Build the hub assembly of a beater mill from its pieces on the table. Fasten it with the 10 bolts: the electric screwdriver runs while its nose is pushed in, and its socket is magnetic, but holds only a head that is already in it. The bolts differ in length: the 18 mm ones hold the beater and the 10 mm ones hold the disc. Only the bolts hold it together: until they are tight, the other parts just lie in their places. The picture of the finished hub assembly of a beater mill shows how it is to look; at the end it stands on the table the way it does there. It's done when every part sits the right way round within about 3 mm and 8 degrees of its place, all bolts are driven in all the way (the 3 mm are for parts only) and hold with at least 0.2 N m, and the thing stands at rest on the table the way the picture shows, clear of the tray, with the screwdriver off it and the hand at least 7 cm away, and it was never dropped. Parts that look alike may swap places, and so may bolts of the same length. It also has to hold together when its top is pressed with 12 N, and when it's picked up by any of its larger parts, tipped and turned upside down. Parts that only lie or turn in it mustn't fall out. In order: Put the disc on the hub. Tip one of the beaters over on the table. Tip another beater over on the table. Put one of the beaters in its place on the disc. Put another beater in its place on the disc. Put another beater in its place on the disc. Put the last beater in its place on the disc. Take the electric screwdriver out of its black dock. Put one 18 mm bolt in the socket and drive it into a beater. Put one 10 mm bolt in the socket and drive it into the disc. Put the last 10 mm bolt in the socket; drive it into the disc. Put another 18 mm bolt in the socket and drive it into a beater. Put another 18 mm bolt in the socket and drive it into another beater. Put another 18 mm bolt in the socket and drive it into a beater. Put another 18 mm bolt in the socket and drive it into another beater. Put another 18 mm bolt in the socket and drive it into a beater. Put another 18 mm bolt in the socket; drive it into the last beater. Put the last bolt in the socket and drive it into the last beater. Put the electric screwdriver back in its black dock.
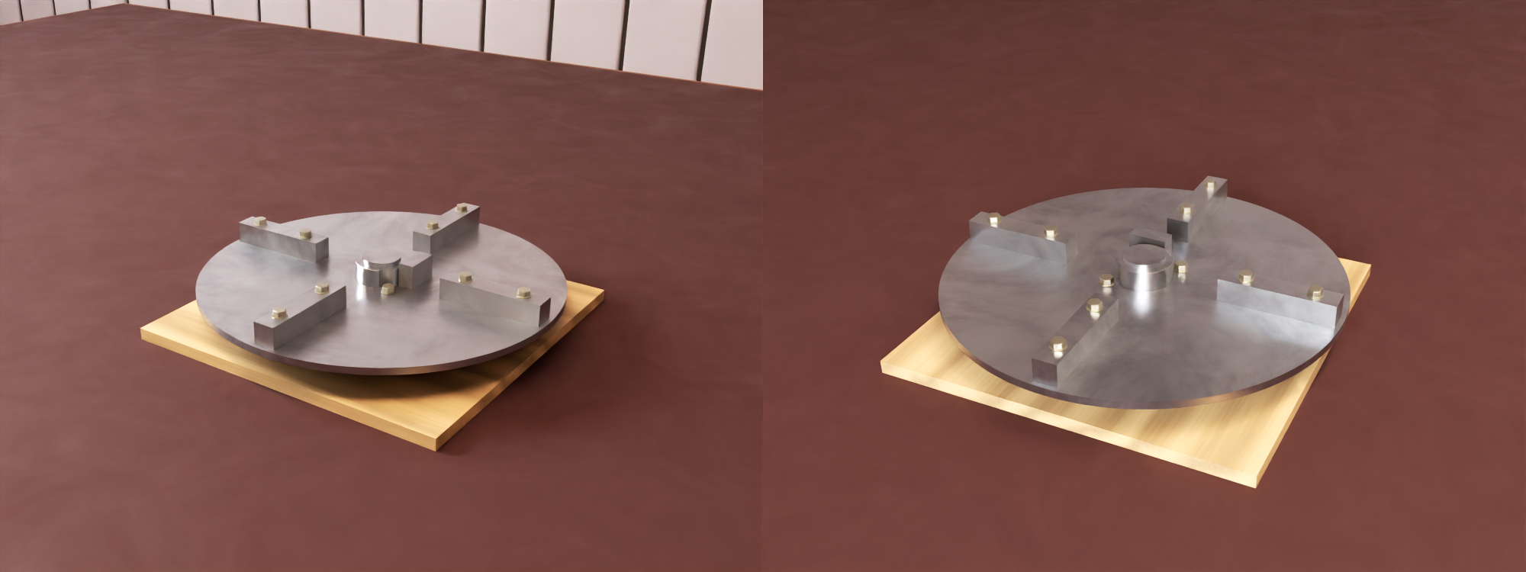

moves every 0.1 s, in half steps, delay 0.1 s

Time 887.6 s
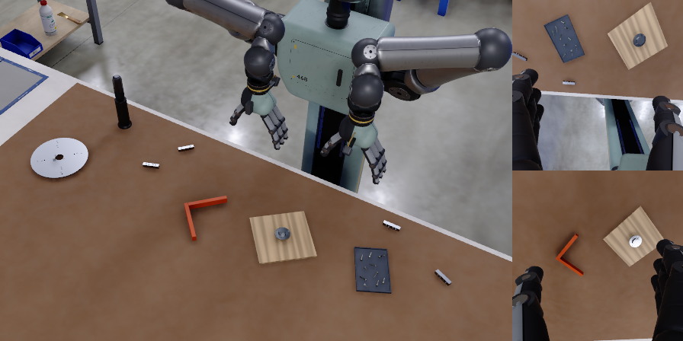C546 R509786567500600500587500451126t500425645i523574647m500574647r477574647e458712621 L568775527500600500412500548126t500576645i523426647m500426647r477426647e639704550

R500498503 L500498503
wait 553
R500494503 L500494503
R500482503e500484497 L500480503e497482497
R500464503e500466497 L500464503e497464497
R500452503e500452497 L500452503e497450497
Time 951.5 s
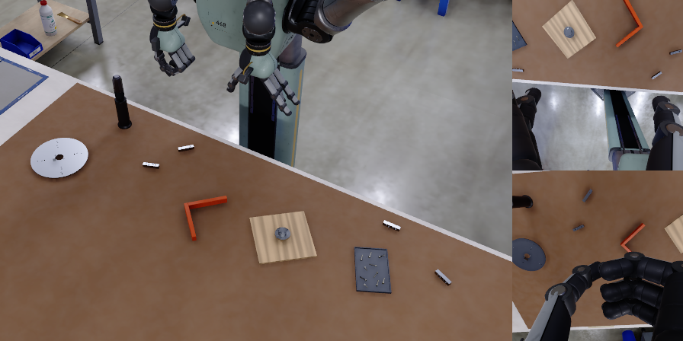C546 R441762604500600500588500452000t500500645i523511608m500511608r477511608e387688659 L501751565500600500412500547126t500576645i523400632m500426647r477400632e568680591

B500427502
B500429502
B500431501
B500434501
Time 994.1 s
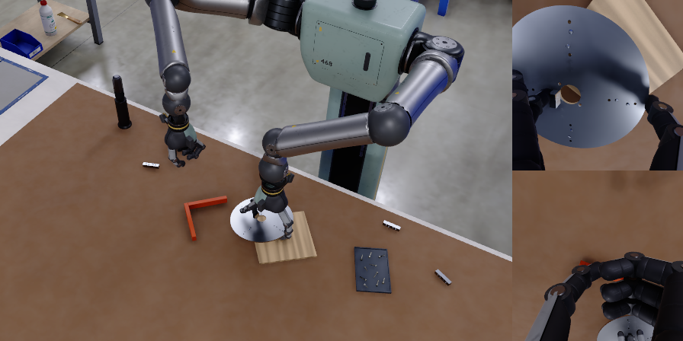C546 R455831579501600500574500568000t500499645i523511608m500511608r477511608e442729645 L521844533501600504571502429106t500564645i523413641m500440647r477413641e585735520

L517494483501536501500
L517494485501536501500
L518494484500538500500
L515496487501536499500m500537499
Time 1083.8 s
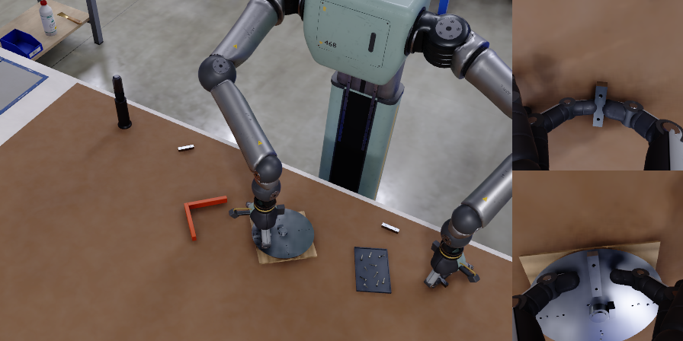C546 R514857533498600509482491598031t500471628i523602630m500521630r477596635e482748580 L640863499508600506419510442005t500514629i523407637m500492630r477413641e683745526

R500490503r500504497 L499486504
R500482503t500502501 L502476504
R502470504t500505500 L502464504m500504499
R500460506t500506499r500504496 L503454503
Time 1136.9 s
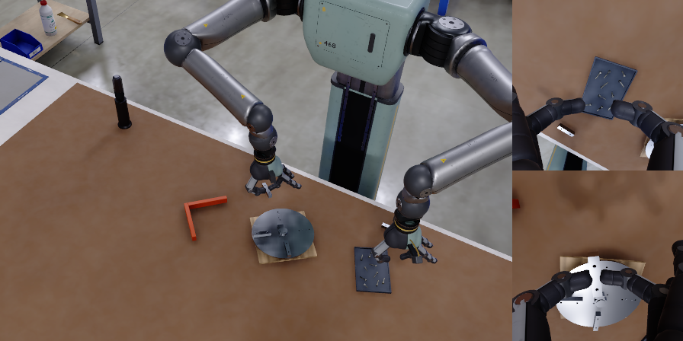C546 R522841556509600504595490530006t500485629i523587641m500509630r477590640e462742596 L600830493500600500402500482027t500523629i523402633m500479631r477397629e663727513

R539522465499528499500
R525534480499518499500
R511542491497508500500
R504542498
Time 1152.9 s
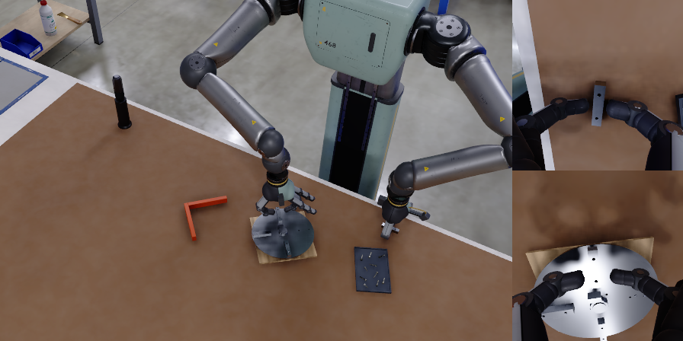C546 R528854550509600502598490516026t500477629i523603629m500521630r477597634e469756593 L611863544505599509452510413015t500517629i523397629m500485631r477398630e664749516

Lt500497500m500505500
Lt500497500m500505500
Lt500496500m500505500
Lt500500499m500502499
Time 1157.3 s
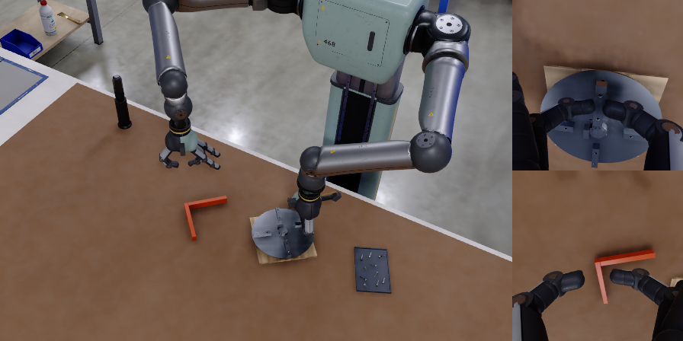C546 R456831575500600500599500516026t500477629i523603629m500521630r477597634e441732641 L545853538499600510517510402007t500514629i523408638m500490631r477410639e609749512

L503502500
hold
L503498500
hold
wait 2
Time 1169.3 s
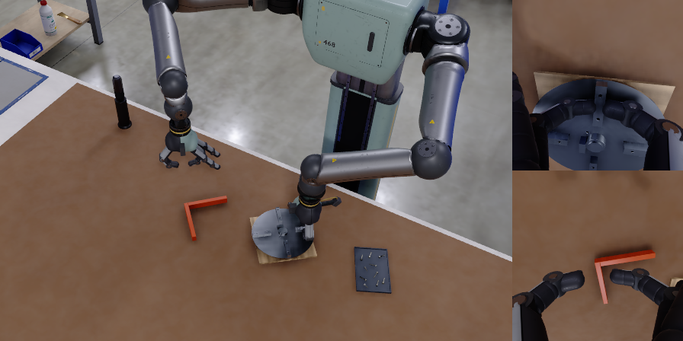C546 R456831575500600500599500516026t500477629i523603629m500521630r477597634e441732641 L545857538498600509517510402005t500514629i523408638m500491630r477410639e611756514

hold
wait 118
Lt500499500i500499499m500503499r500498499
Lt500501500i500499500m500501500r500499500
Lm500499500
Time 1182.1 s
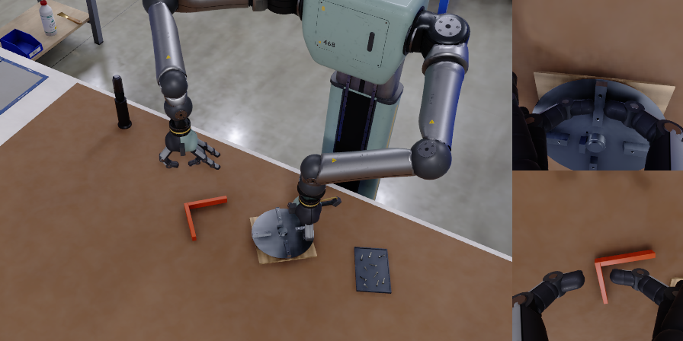C546 R456831575500600500599500516026t500477629i523603629m500521630r477597634e441732641 L545857538498600509517510402012t500517629i523407637m500488630r477410640e611756514

Lt500512501i500493494r500490492
Lt500509501i500494494r500492493
L503502500t500507501r500492494
L503500500t500504501i500496496
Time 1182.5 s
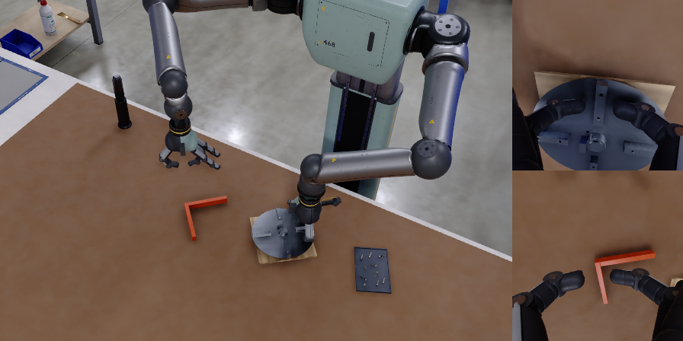C546 R456831575500600500599500516026t500477629i523603629m500521630r477597634e441732641 L545857538498600509517509402030t500527628i523402633m500479630r477401632e611756514

L503496500t500502501i500496496
L503488500i500493494
L503480500t500499501r500498498
L503470500t500495500i500496496r500498498
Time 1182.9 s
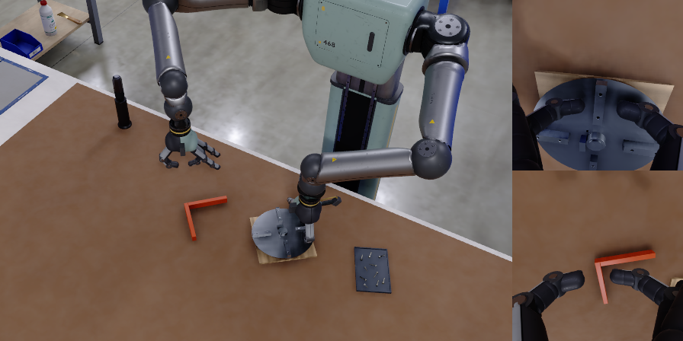C546 R456831575500600500599500516026t500477629i523603629m500521630r477597634e441732641 L545856538498600509517510402033t500530629i523401632m500479630r477399631e611755513

L501460501t500493500
L499456501
L500458500e496470493
L501464499r500497497e493464493
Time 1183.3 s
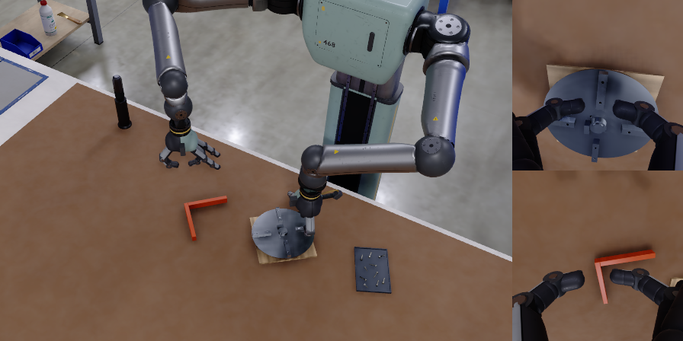C546 R456831575500600500599500516026t500477629i523603629m500521630r477597634e441732641 L545848538498600509517510402027t500524629i523398629m500479630r477399631e612750512

L503474500i500499500
L503486503e494482497
hold
hold
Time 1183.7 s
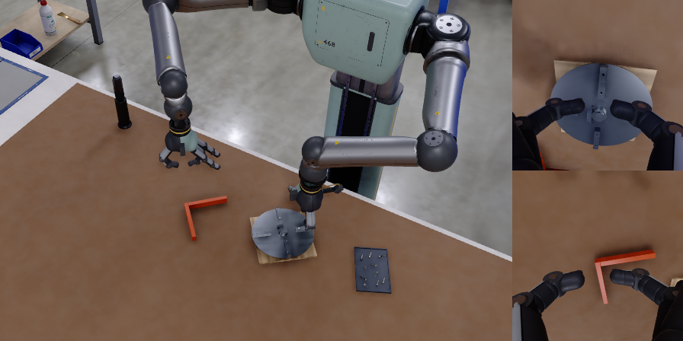C546 R456831575500600500599500516026t500477629i523603629m500521630r477597634e441732641 L545843538498600509517510402026t500523629i523397629m500479630r477399631e611745511

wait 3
Rt500500501m500501501
Rt500494507i500495504m500508507r500501499
Rt500479515i500486510m500525516r500492505
Rt500459517i500478515m500537516r500483510
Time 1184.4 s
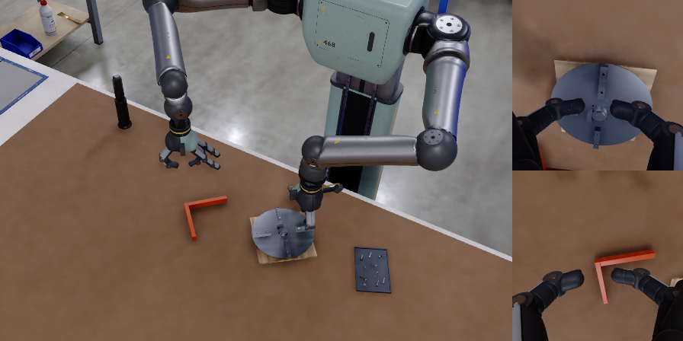C546 R456831575500600500599500516039t500472635i523598633m500529638r477595636e441732641 L545843538498600509517510402026t500522629i523397629m500479630r477399631e611745511

Rt500454510i500476514m500541510r500479511
hold
Rt500481498
Rt500492498m500509499
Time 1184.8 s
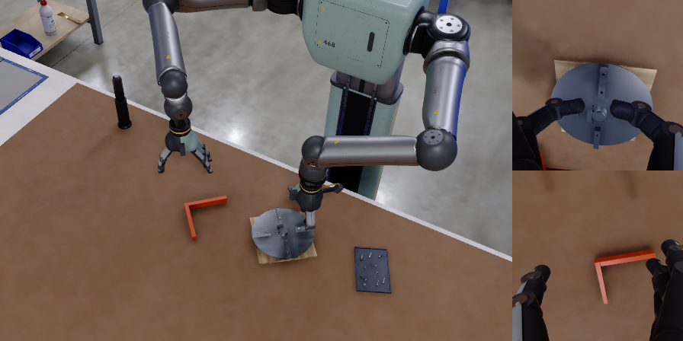C546 R456831575500600500599500516123t500428646i523576646m500569648r477574647e441732641 L545843538498600509517510402026t500522629i523397629m500479630r477399631e611745511

Rm500505499
Rt500498499
hold
B500497500
B500491500
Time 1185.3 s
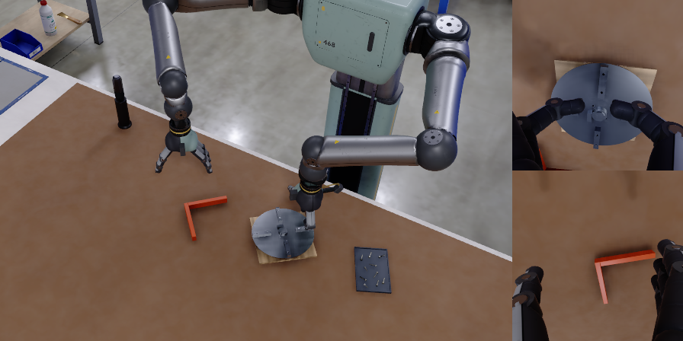C546 R456831575500600500599500516126t500425645i523575647m500574647r477574647e441732641 L545843538498600510517510402026t500522629i523397629m500479630r477399631e611745511

B500483500
B500474500
B500465500
B500459500
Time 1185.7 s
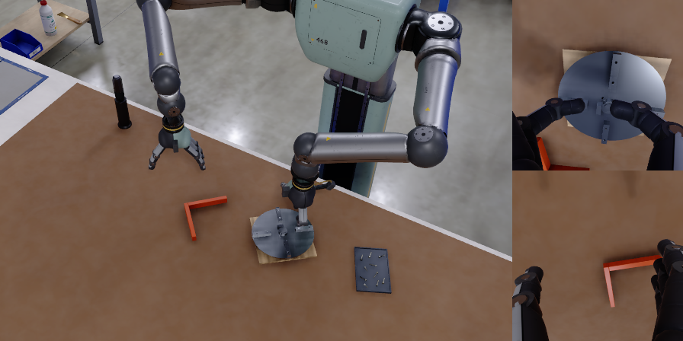C546 R449831578500600500599500516126t500425645i523575647m500574647r477574647e435732644 L538843542498600510517510402026t500522629i523397629m500479630r477399631e605745514

B500452500
B500446500
B500442500
B500439500
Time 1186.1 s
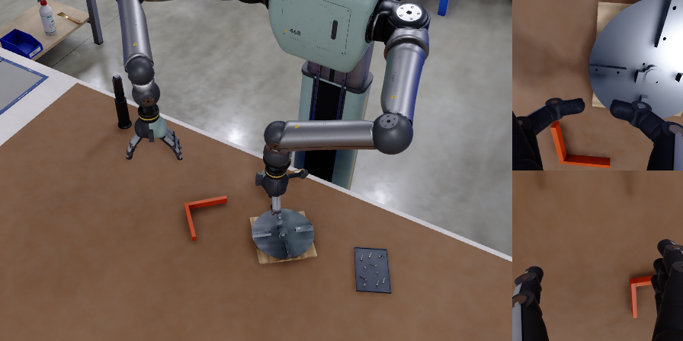C546 R430831589500600500599500516126t500425645i523575647m500574647r477574647e418732654 L519843553498600510517510402026t500522629i523397629m500479630r477399631e587745524

B500435500
B500435501
B500433500
L503498500 B500433500
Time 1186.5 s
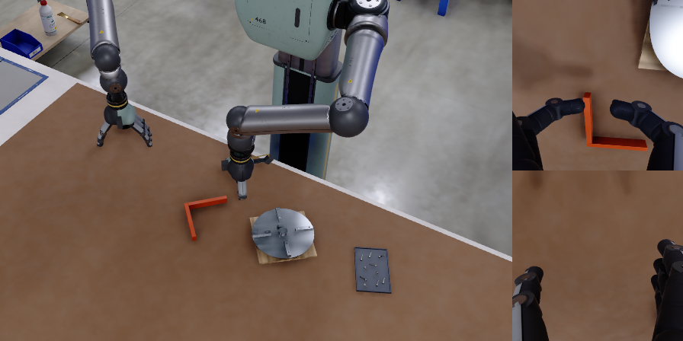C546 R402831605500600500599500516126t500425645i523575647m500574647r477574647e387732671 L491843568498600510517510402026t500522629i523397629m500479630r477399631e557745541

B500436500
B500437500
B500442500
B500447500
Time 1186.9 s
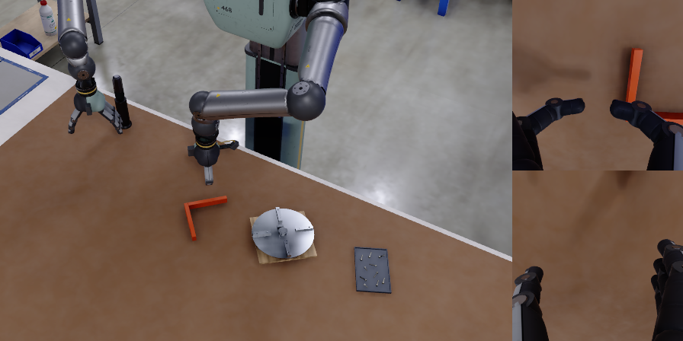C546 R378831618500600500599500516126t500425645i523575647m500574647r477574647e364732684 L467843582498600509517510402026t500522629i523397629m500479630r477399631e534745554

B500453500
B500459500
B500466500
B500473500
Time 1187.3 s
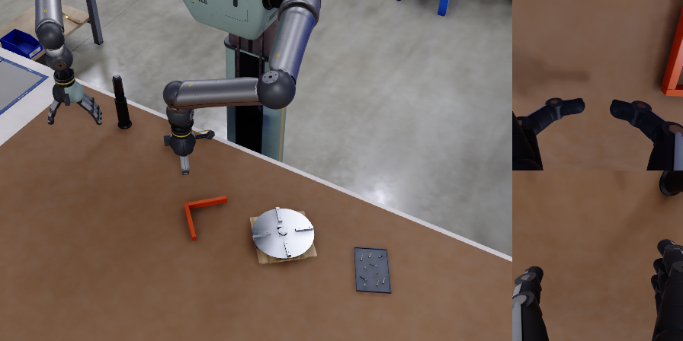C546 R364831626500600500599500516126t500425645i523575647m500574647r477574647e351732691 L453843590498600509517510402026t500522629i523397629m500479630r477399631e521745561

B500481500
B500491500
hold
hold
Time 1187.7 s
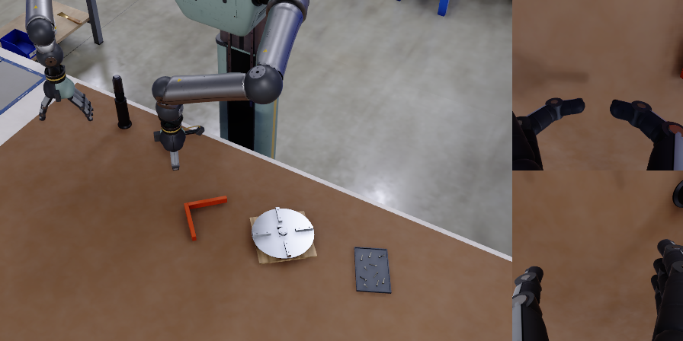C546 R358831630500600500599500516126t500425645i523575647m500574647r477574647e344732695 L447843593498600509517510402026t500522629i523397629m500479630r477399631e514745566

hold
hold
hold
hold
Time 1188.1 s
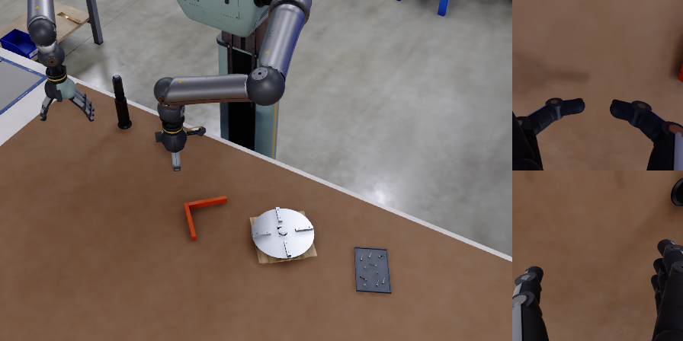C546 R359831629500600500599500516126t500425645i523575647m500574647r477574647e344732695 L448843593498600510517510402026t500522629i523397629m500479630r477399631e514745566

hold
hold
hold
hold
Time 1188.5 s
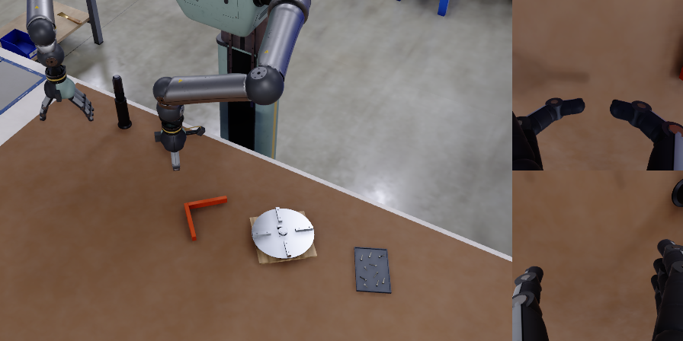C546 R359831629500600500599500516126t500425645i523575647m500574647r477574647e344732695 L447843593498600509517510402026t500522629i523397629m500479630r477399631e514745566

hold
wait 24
Rt500502500i500498500m500499500r500498500
R501498501504506501500t500506500i500494500m500495500r500495500
R504496501508516500500t500509500i500491500m500492500r500492500e504490470
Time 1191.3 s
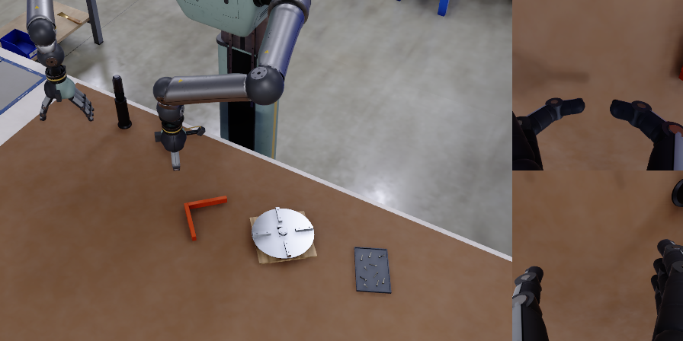C546 R359831629500600500599500516126t500425645i523574647m500573647r477573647e344732695 L447843593498600509517510402026t500522629i523397629m500479630r477399631e514745566

R506496500517528500500t500510500i500490500m500490500r500490500e507478449
R506494500523538499500t500510500i500490500m500490500r500490500e513472429
R507494501530548498500t500508500i500489500m500490500r500489500e521470417
R508492500534556494500t500507500i500489500m500490500r500490500e528466410 Le496496502
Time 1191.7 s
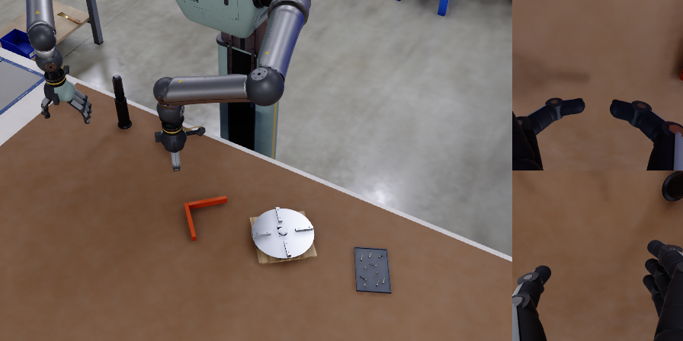C546 R359831630501599511600499497109t500436645i523562647m500562647r477562647e345728686 L448844593498600510517510402026t500522629i523397629m500479630r477399631e514746566

R507498504534558491500t500506500i500489500m500490500r500489500e531478416
R503494503534558488500t500506500i500489500m500490500r500489500e531490427
R504490501531558485500t500507499i500489499m500490499r500489499e531500436
R506496506529556481500t500508499i500496499m500490499r500491499e527514446
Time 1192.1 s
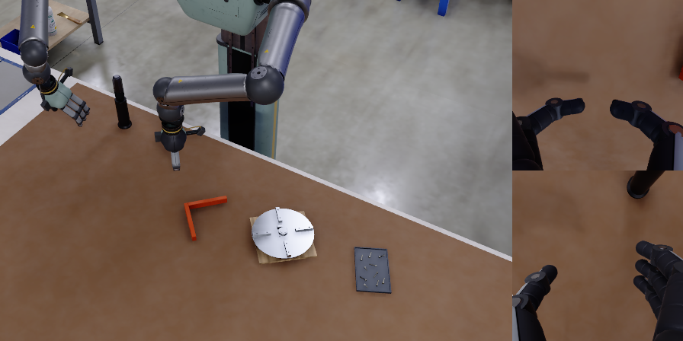C546 R360830630517593532589499455090t500443646i523550647m500551647r477550647e351722670 L447843593498600509517510402026t500522629i523397629m500479630r477399631e514745566

R504492504525556477500t500508500i500496500m500496500r500496500e524518451 Le496492502
R506494508522558474500t500509500i500497500m500496500r500497500e520522459
R510496515521558473500t500499500i500498500m500499500e511528480 Le496496502
R515500525516556471500t500502500i500496500m500496500r500496500e495532509
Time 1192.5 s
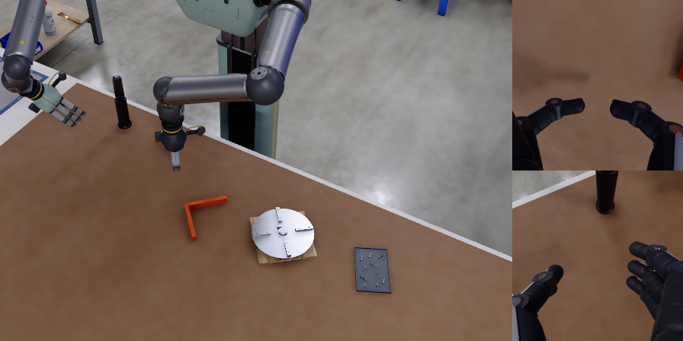C546 R362828631550579535558499418073t500452645i523543646m500543647r477542647e356727661 L447843593498600510517510402026t500522629i523397629m500479630r477399631e513744566

R521494536513556469500t500502500i500496500m500496500e474532547 Le501508499
R524488545509556467500
R535494556506554467500t500504500
R541490556503554467500
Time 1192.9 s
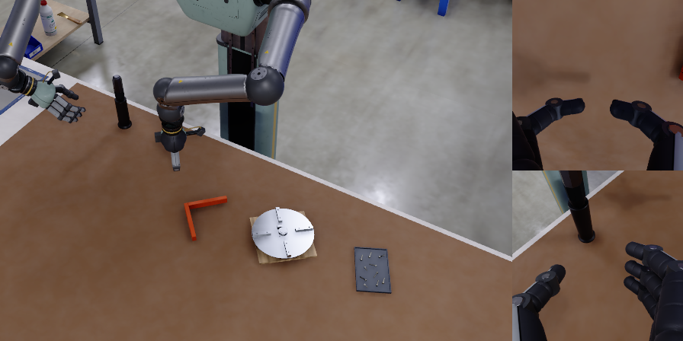C546 R365827637575564518524499403069t500453645i523539646m500539647r477539647e350732672 L448844593498600510517510402026t500522629i523397629m500479630r477399631e514745566

R544492558501554467500t500503500
R542492554498552468500t500503500i500502500m500502500r500502500
R538492553494552469500
R537492552491548472500e522504659
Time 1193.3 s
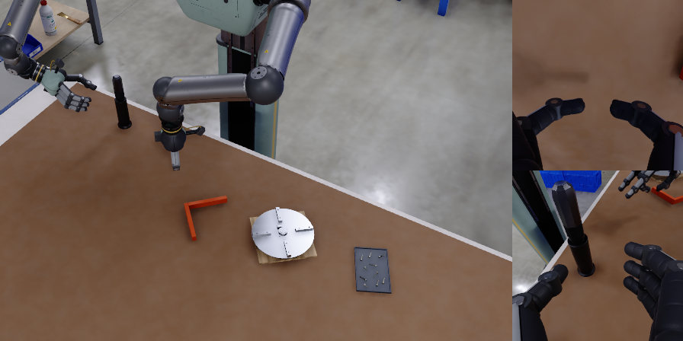C546 R375825650590541482480500402065t500456645i523539646m500539647r477539647e345743717 L447843593498600509517510402026t500522629i523397629m500479630r477399631e514745566

R534492546488544478500
R531492537488538480500r500501500
R525492535490536482500
R526496533488534483500
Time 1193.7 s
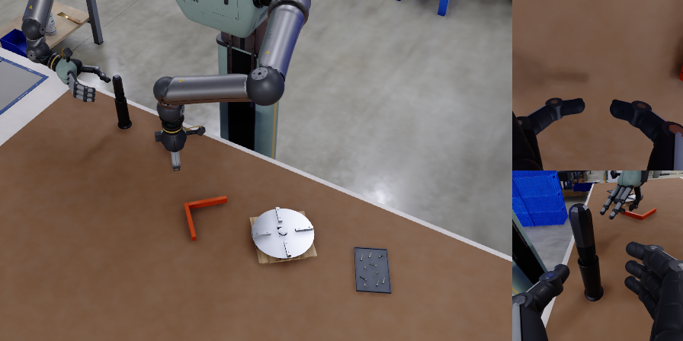C546 R381824658585524454452500412065t500457645i523540646m500540647r477540647e350740740 L448843593498600509517510402026t500522629i523397629m500479630r477399631e514746566

R528496532487534485500
R529496530487534485500
R523494525488528486500
R517494519490522490500
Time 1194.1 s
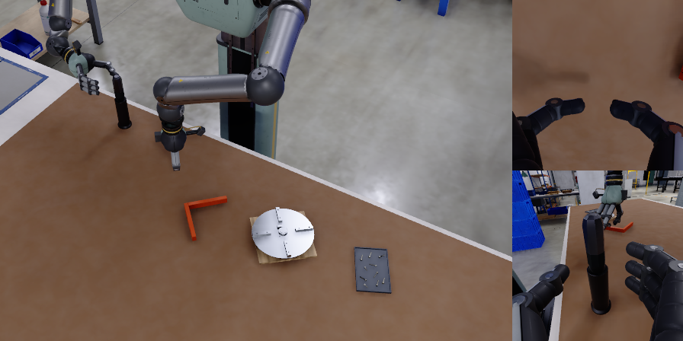C546 R385823665574510433433500426065t500457645i523540646m500540647r477541647e353739746 L447843593498600509517510402026t500522629i523397629m500479630r477399631e514746566

R513496510494514494500
hold
hold
hold
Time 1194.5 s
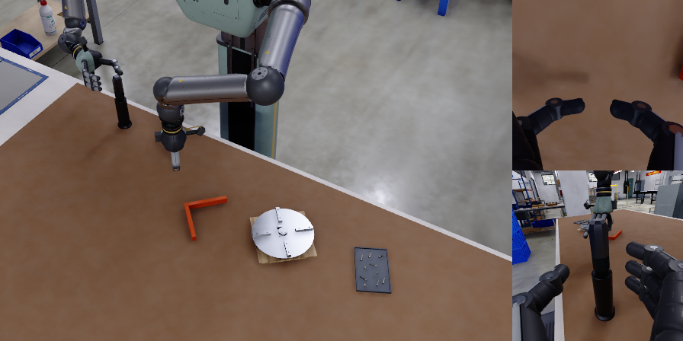C546 R386822666568506427427500432065t500457645i523540646m500540647r477541647e353740746 L447843593498600510517510402026t500522629i523397629m500479630r477399631e514746566

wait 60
Rt500502500i500498500m500498500r500498500
R507498496t500505500i500496500m500496500r500495500
R511498488
R519496477i500498500m500498500r500498500
